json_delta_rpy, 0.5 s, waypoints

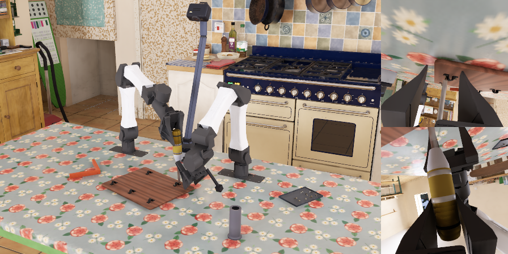R 282 115 954, 41 78 -47, -88 48 2, 36. L 286 178 784, -21 -63 -74, 96 -29 -3, 55. Camera 1764 1012 1600, -83 -47 -32, -49 87 -1

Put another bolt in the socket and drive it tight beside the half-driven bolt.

{"right": {"position": {"x": 1.7, "y": 1.0, "z": -2.0}, "grip": 0.35}, "left": {"position": {"x": -0.1, "y": 0.0, "z": 0.0}, "rotation": {"roll": 0.1, "pitch": -0.2, "yaw": 0.0}}}
